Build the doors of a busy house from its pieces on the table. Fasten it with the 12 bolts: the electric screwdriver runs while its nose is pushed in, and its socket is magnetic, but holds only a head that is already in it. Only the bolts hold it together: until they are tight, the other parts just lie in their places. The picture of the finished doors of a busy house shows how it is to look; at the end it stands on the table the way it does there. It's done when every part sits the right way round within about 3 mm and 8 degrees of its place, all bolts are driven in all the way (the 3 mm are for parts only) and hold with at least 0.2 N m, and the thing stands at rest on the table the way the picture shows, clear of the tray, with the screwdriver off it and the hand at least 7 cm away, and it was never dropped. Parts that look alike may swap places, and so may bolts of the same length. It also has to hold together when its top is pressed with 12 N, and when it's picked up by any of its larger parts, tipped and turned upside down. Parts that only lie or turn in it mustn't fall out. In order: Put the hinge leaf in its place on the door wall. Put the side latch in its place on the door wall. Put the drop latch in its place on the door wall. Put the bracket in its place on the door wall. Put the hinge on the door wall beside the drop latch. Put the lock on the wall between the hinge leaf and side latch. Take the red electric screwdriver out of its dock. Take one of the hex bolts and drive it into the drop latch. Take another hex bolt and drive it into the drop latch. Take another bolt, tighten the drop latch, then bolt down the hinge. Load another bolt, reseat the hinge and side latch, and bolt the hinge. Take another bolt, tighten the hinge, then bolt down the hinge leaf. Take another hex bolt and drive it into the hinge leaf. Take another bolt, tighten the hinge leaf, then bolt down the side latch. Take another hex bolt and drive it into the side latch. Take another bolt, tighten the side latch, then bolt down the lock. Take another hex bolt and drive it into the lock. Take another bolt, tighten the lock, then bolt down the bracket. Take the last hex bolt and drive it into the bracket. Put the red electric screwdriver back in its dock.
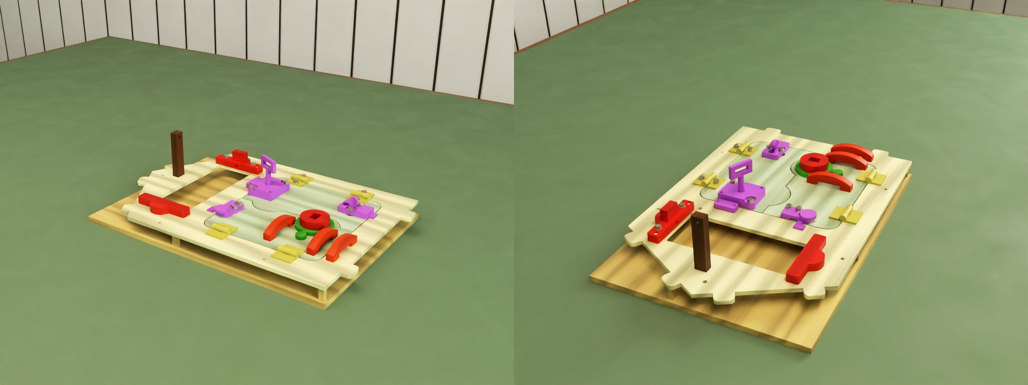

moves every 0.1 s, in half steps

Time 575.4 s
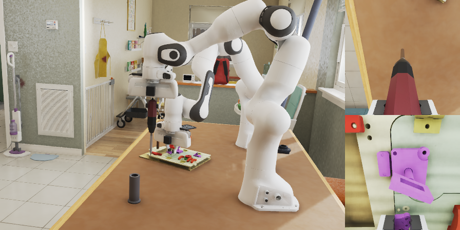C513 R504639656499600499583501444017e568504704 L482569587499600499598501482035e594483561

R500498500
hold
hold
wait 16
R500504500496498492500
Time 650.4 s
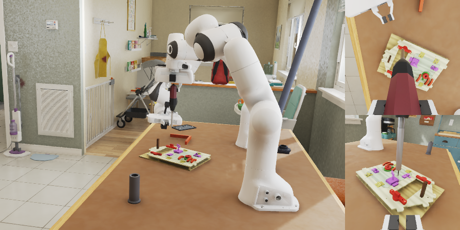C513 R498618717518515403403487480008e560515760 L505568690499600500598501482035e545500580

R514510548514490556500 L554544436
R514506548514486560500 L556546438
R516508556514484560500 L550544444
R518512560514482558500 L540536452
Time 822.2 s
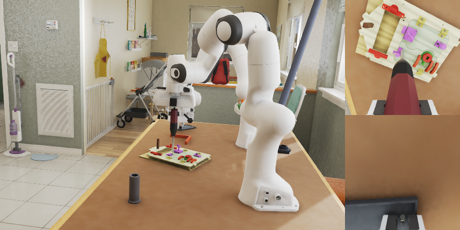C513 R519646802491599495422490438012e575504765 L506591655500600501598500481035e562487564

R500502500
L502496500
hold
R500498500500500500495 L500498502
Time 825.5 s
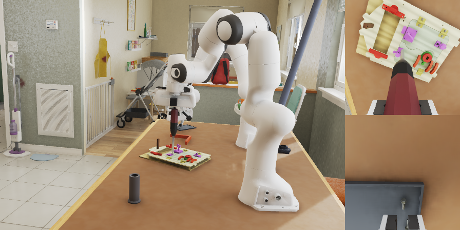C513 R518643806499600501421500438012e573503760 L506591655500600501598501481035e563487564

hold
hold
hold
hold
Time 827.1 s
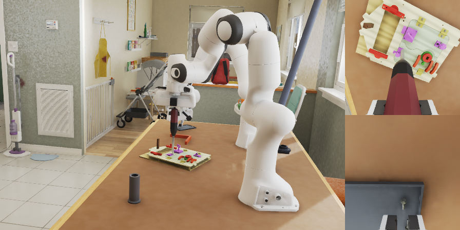C513 R518643806499600501421500438012e573503760 L506591655500600501598501481035e563487564

hold
hold
hold
hold
hold
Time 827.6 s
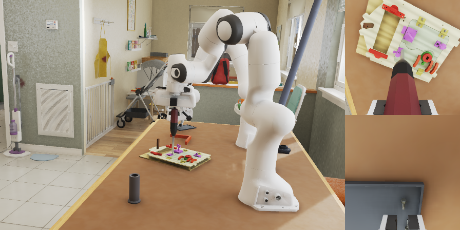C513 R518643806499600501421500438012e573503760 L506591655500600501598501481035e563487564

hold
hold
hold
hold
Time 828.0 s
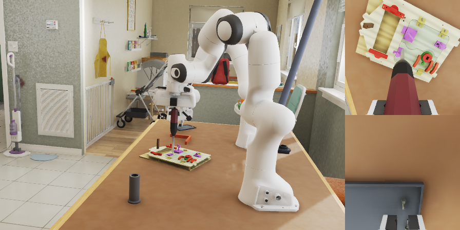C513 R518643806499600501421500438012e573503760 L506591655500600501598500481035e563487564

hold
hold
hold
hold
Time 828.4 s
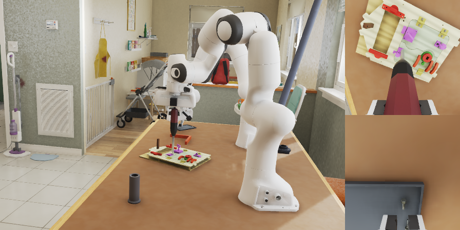C513 R518643806499600501421500438012e573503760 L506591655500600501598501481035e563487564

hold
hold
R500504500
R500512500500498500500
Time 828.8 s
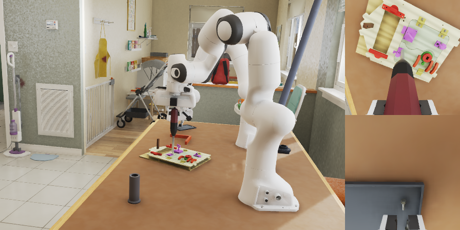C513 R518643806499600501422500438012e573503760 L506591655500600501598501481035e563487564

R500516500
R500512500
R500506500
R500504500
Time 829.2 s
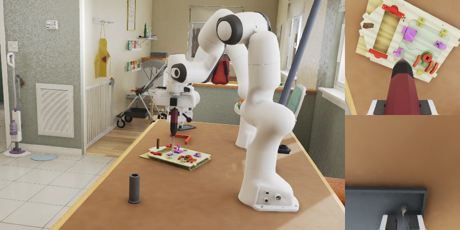C513 R518646806499600501422500438012e572505761 L506591655500600501598501481035e563487564

hold
R500502502
R500502502
hold
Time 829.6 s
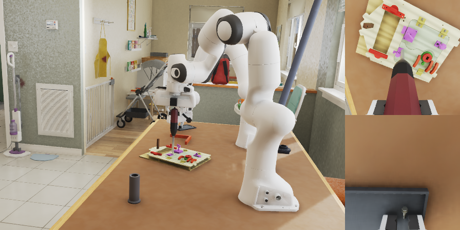C513 R518646806499600501422500437012e571505761 L506591655500600501598501481035e563487564

R500502498
hold
R500502498
hold
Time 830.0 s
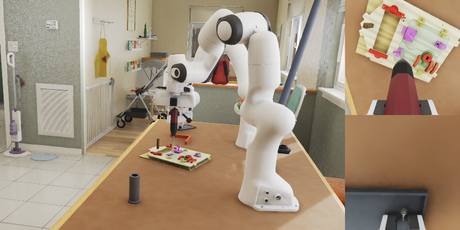C513 R518647806499600501422500438012e571505762 L506591655500600501598501481035e563487564

R500502500
R498502500
hold
R500502500
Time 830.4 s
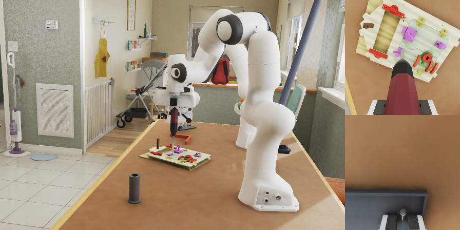C513 R518647806499600501422500437012e571505762 L506591655500600501598501481035e563487564

hold
hold
R500502500500500500488
hold
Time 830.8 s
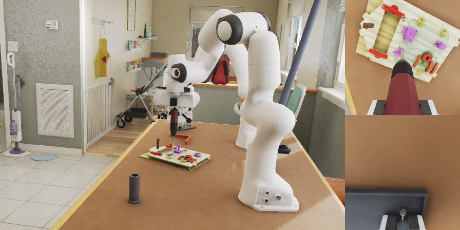C513 R518647806499600501422500437012e571505762 L506591655500600501598501481035e563487564

hold
hold
hold
hold
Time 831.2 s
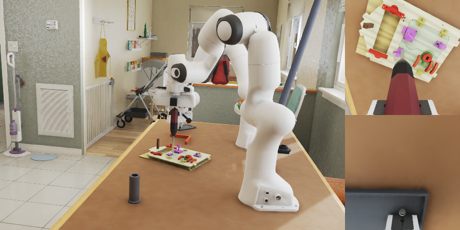C513 R518647806499600501422500437002e571505762 L506591655500600501598500481035e563487564

hold
hold
hold
hold
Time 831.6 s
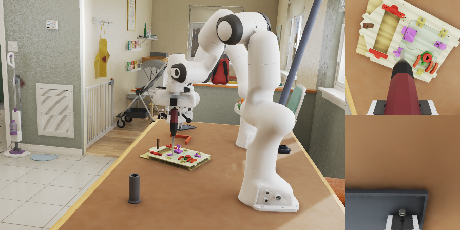C513 R518647806499600501422500437002e571505762 L506591655500600501598501481035e563487564

hold
hold
hold
hold
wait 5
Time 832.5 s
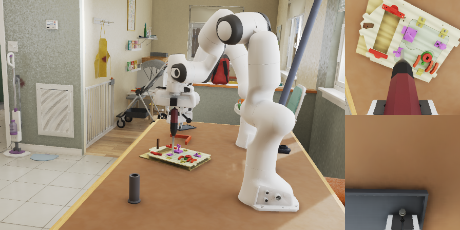C513 R518647806499600501422500437002e571505762 L506591655500600501598501481035e563487564

hold
hold
hold
hold
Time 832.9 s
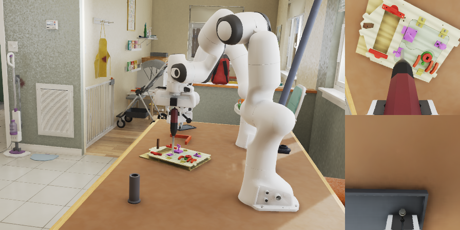C513 R518647806499600501422500437002e571505762 L506591655500600501598501481035e563487564

hold
hold
hold
hold
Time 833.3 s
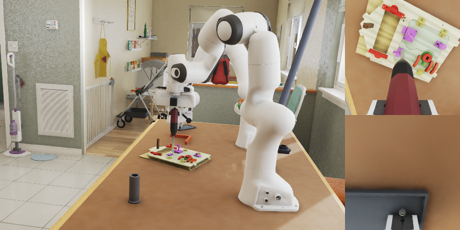C513 R518647806499600501422500437002e571505762 L506591655500600501598501481035e563487564

hold
hold
hold
hold
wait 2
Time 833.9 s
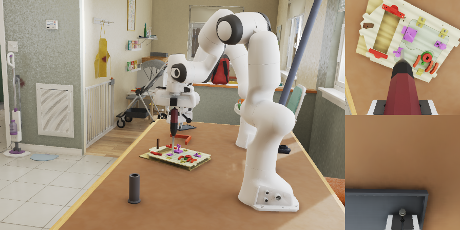C513 R518647806499600501422500437002e571505762 L506591655500600501598501481035e563487564

hold
hold
R500498500
R500492500 L500500500
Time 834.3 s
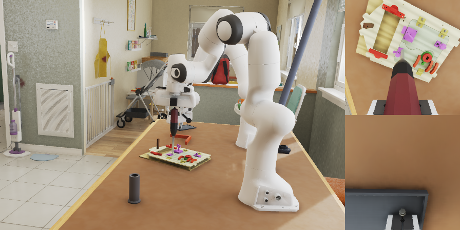C513 R518647806499600501422500437002e571505762 L506591655500600501598501481035e563487564

R500482498
R500470498 L500502498
R498462490498500500500
R494456468494502498500 L500502498
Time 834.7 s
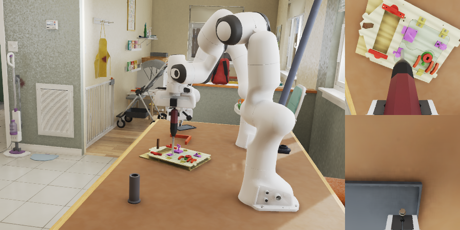C513 R518641805499600501422500437002e574502759 L506591655500600501598501481035e562487564

R488454442488506496500 L500502498
R482456422482510494500 L500502496
R482460410478512494500
R480460404478512494500 L500502496
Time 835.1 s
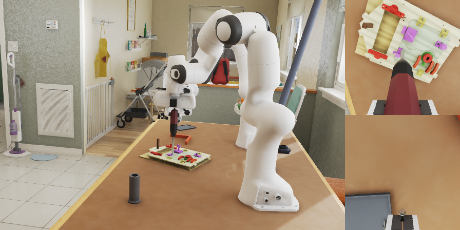C513 R515632789501599490418495443002e580495752 L506592655500600501598500481035e562487564

R480460404478510494500 L500504498
R478460404478510492500
R478458406478510492500
R478456406478510492500 L502502498
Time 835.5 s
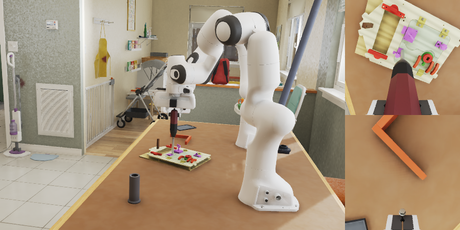C513 R510623769505597475413492451002e584491745 L506592655500600501598500481035e562487564

R478458406478512492500
R478464404476512492500
R476476404476510492500 L502504498
R472492402476510490500 L502504500
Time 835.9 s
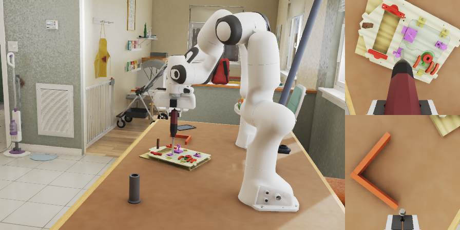C513 R506616749507591459409489461002e586490741 L506592655500600501598500481035e562487564

R471506400478510490500 L500504500
R474518402478510490500
R476524404478510490500
R476528408478510490500 L502504496
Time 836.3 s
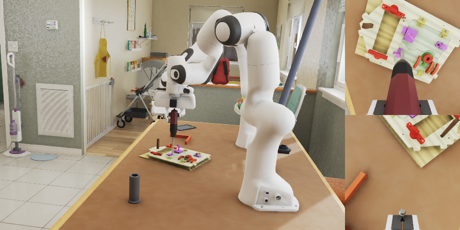C513 R500619727511583445405492469002e579493740 L506592655500600501598500481035e561487564

R476528406480510490500
R478528404480510490500 L502504496
R480526404480508490500e456532506
R480526408480508490500 L502506498
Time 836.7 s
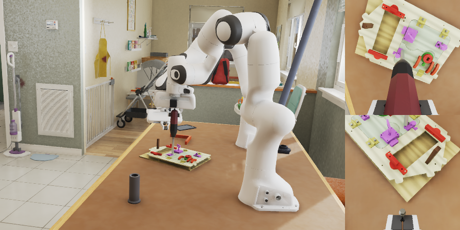C513 R496624707513573433403495476002e569499740 L506592655500600502598501481035e562487564

R482526418482508490500
R486526430482508490500 L502504500
R488524444486506492500
R490526454492504496500 L500504498
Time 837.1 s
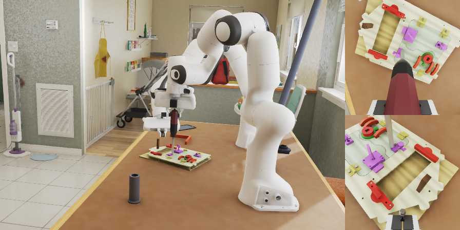C513 R492629691515563424402500481002e561506741 L506592655499600501598501481035e561487564

R492524464
R496524476 L500506498
R500522486
R502518492 L502506498
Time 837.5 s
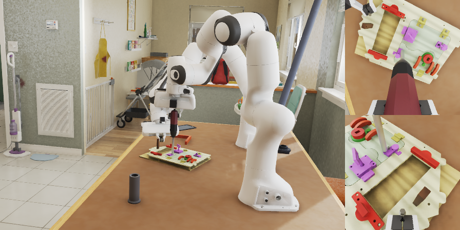C513 R491635686514562423402500482002e557510740 L506593655500600501598500481035e561488564

R502514496
R500510496
R500508496 L502504498
R498508498
